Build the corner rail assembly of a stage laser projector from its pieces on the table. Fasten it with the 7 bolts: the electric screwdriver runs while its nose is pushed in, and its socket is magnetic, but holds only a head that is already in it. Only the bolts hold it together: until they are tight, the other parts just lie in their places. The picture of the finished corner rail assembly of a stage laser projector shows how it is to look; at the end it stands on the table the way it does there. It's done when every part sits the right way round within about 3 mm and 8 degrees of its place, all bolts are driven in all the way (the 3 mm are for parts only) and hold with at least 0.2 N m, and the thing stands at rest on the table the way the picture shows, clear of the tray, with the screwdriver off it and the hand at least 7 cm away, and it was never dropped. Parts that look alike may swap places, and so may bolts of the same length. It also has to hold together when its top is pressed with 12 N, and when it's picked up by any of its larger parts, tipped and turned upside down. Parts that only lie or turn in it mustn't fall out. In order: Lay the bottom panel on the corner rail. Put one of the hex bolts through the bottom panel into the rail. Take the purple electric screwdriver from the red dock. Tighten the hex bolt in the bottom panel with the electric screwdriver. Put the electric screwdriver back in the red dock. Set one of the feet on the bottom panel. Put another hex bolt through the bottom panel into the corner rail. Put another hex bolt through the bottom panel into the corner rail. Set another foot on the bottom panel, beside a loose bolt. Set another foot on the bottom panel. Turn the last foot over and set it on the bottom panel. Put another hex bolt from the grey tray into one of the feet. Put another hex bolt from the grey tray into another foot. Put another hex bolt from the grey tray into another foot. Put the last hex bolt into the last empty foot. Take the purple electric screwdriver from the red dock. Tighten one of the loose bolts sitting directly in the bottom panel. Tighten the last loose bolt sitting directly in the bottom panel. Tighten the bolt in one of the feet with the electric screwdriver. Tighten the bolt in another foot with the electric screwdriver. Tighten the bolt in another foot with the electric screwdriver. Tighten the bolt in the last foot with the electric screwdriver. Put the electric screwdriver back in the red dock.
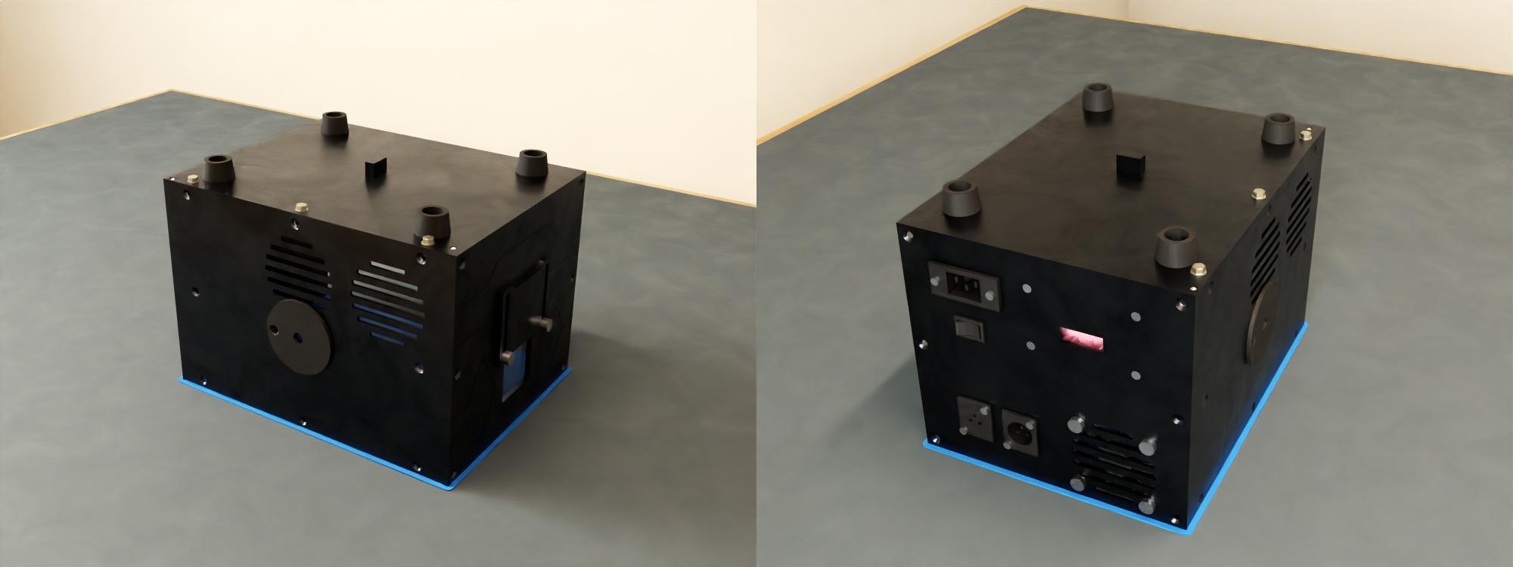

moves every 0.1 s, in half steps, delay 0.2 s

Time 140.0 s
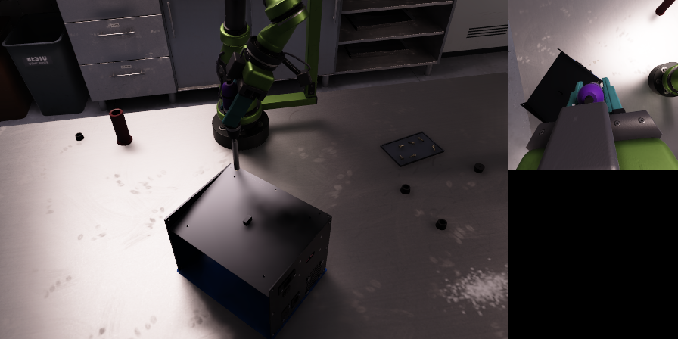C543 R481623422451587495488499599035e486572500

R500506500
R500508500
hold
hold
R501506502
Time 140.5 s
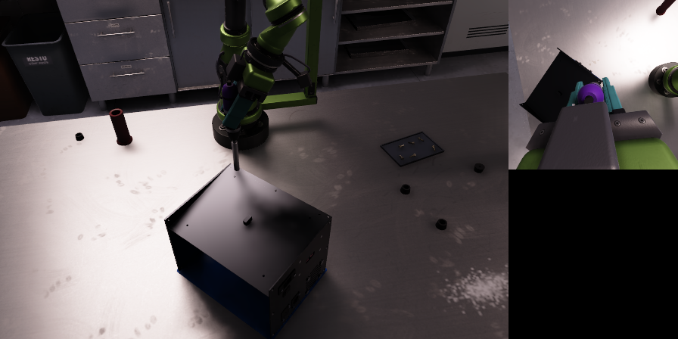C543 R481623422450587495487499599035e486572500

hold
hold
R500508500
hold
hold
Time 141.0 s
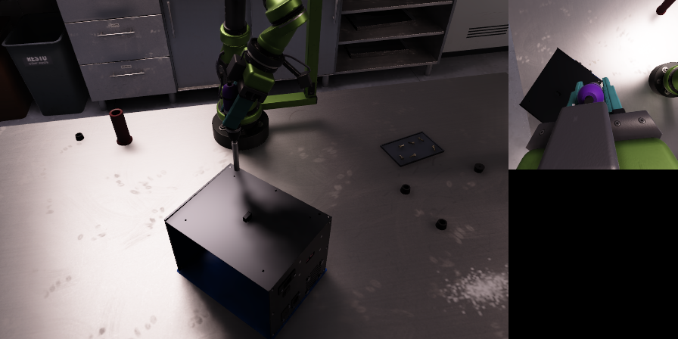C543 R481624422450587494487499599035e486572500

hold
hold
hold
hold
hold
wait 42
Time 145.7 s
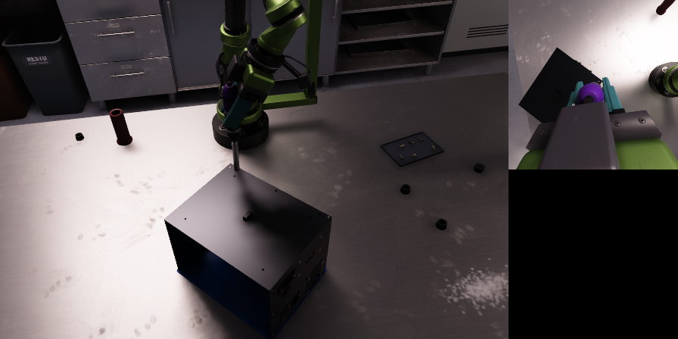C543 R481624422450587495488499599034e486572500

hold
hold
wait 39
R498504501
R498502501
R498498501
